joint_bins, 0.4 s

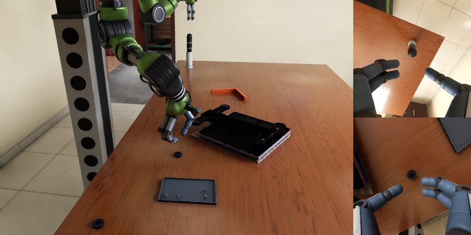R joints 58 -10 97 36 -98 73, 284 -439 61, -3 -3 -100, -64 -77 4, 34, tips 0 -26 130, 12 25 131, -12 25 131. L joints 49 11 113 -27 -93 -143, 344 604 293, -1 0 -100, -9 100 0, 47, tips 0 33 129, 12 -31 130, -12 -31 130. Torso joints 738. Base. Camera 302 -1240 511, -2 90 -42, 100 2 -2

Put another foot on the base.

128 128 126 128 129 127 69 128 128 128 128 128 128 128 128 128 128 128 128 128 128 128 95 128 128 128 128 128 128 128 128 128 128 128 128 128
